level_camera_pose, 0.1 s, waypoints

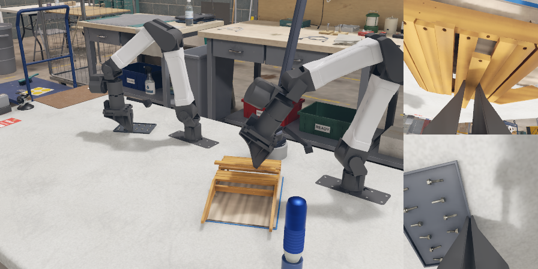R -282 602 1521, 2 100 1, -21 2 -98, 3. L 146 528 1062, -51 85 14, -25 1 -97, 15. Camera 618, -1 38 92, 100 2 0
R429651630502600501479502402003 L537632516449585514475501403015

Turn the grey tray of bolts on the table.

R430651630502600501480502402000 L538632515449585513476500403011
